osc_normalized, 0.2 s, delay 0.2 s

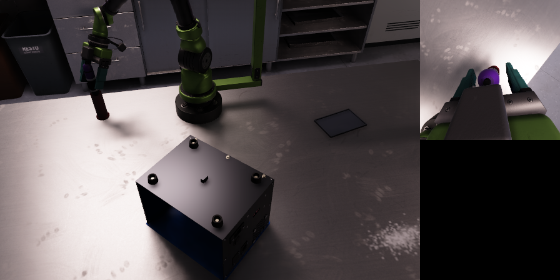R -20 -355 914, 36 -36 -86, -71 -71 -1, 70. Camera 1039 -63 1587, -72 7 -69, 13 99 -4

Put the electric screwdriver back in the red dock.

[-0.021, 0.014, 0.031, 0.000, 0.000, 0.000, -0.48]
